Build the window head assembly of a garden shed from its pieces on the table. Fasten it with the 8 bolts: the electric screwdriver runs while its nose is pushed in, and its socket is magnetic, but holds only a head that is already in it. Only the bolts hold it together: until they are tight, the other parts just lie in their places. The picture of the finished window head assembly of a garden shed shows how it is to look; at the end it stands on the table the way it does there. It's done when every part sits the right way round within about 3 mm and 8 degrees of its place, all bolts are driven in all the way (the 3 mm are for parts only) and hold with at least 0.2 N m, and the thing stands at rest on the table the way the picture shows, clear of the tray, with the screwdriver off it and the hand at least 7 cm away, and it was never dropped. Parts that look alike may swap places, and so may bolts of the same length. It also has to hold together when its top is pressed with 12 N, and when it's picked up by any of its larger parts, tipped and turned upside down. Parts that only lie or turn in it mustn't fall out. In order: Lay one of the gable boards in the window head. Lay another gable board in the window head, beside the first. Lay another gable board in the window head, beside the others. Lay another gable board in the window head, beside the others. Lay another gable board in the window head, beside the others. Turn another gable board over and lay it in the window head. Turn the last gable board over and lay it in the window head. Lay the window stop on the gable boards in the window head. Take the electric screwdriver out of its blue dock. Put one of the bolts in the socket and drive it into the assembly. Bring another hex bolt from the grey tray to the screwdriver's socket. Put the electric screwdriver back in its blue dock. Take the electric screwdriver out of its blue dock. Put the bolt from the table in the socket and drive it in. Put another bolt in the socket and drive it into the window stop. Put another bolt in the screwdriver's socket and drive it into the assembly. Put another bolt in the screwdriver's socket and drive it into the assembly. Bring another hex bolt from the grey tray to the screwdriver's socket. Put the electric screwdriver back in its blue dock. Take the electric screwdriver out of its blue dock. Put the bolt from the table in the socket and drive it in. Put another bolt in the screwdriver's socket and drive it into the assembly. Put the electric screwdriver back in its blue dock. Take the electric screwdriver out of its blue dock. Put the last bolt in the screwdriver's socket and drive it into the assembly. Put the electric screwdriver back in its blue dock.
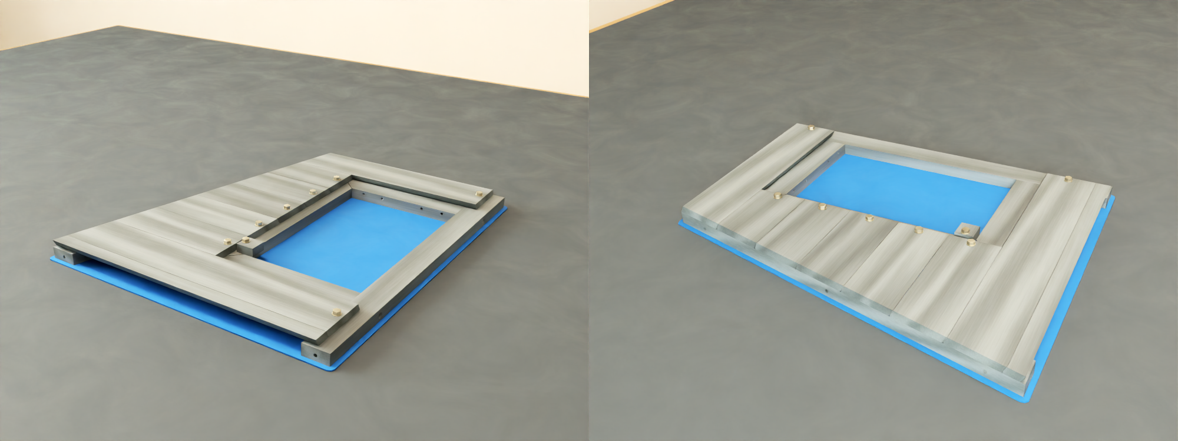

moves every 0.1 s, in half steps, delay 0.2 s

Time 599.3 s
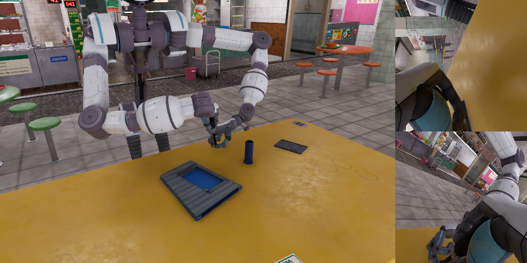C524 R516627548513594532531466589024t520530653i534573654m508577654e396604512 L523661558472554421594500467000t524450633i528434635m509445581e591549664

R501502503
hold
hold
hold
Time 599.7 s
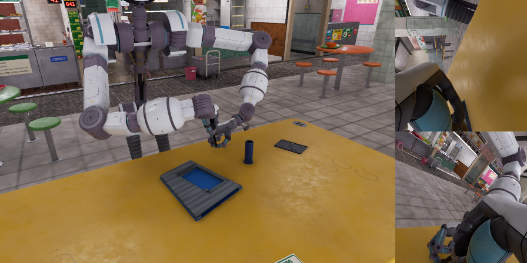C524 R516629548513594532531466589024t520530653i534573654m508577654e396605513 L523661559472554421594500467000t524450633i528434635m509445581e591549665

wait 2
Li500502500
R500500500
R502500501
hold
R500498500
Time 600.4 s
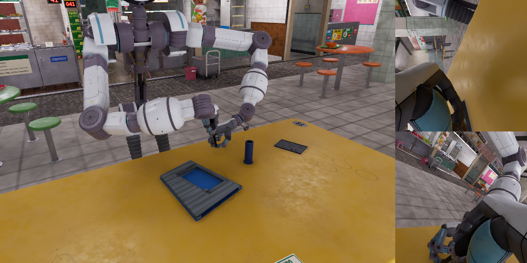C524 R516629548513594532531466588024t520530653i534573654m508577654e396605513 L523661559472554421594500467000t524450633i528434636m509445581e591549664

hold
hold
hold
hold
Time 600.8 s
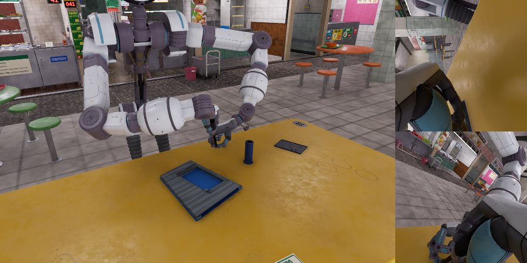C524 R516629548513594532531466589024t520530653i534573654m508577654e396605513 L523661559472554421594500467000t524450633i528434636m509445581e591549664

R502500501
hold
R499500502
hold
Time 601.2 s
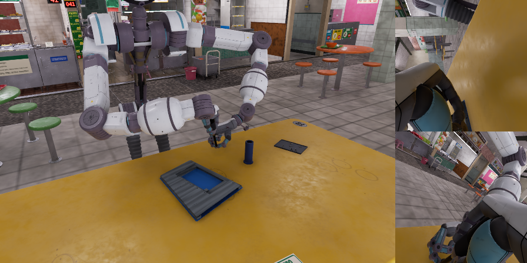C524 R516629548513594532531466589024t520530653i534573654m508577654e396605513 L523661559472554421594500467000t525450633i528434636m509445581e591549664

hold
Li500502498
hold
R500500500
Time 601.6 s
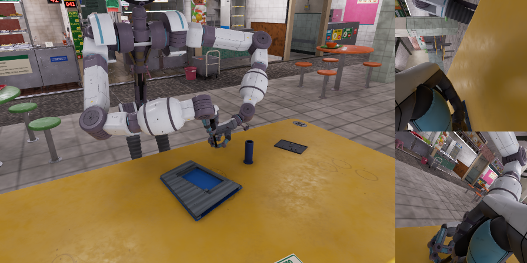C524 R516629548513594532531466589024t520530653i534573654m508577654e396605513 L523661559472554421594500467000t525450633i528434636m509445581e591549664

R502502501
hold
hold
hold
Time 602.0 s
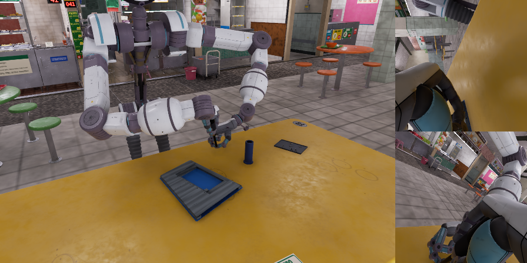C524 R517629549513594532531466589024t520530653i534573654m508577654e396605513 L523661559472554421594500467000t525450633i528434636m509445581e591549664

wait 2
R500496500
R499492497
R497488496t504530491 Li501503498
R496490498 L500500500
R497496501
R498502504
